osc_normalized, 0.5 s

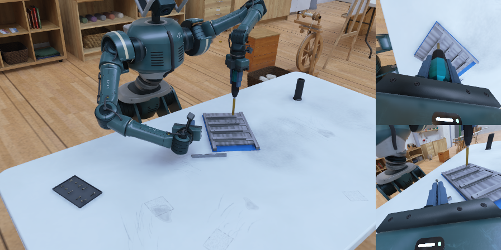R 392 -73 854, -64 76 -13, 77 64 2, 2. L 358 203 956, 1 1 -100, 99 -11 1, 33. Base. Camera 1356 -873 1575, -67 54 -50, 62 79 3

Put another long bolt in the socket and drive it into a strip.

[0.000, 0.000, 0.000, 0.000, 0.000, 0.000, 1.00, 0.000, 0.000, 0.000, 0.000, 0.000, 0.000, 0.99, 0.000, 0.000, 0.000]
